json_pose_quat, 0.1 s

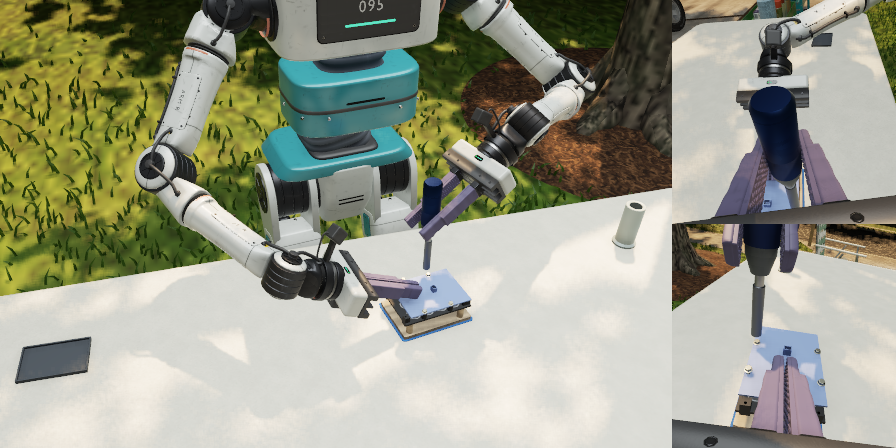R 460 -39 64, -2 90 -43, 100 3 1, 2. L 423 -15 175, 15 -83 -53, -99 -17 0, 33. Base. Camera 1190 -456 831, -75 28 -60, 35 94 0
{"right": {"position": [0.460, -0.039, 0.064], "rotation": [0.380, -0.587, -0.608, -0.377], "gripper": 0.002}, "left": {"position": [0.423, -0.015, 0.175], "rotation": [0.310, 0.669, -0.564, 0.371], "gripper": 0.033}, "base": [0.000, 0.000, 0.000]}

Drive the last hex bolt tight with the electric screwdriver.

{"right": {"position": [0.459, -0.041, 0.057], "rotation": [0.376, -0.590, -0.610, -0.371], "gripper": 0.006}, "left": {"position": [0.424, -0.032, 0.177], "rotation": [0.312, 0.670, -0.563, 0.370], "gripper": 0.023}}
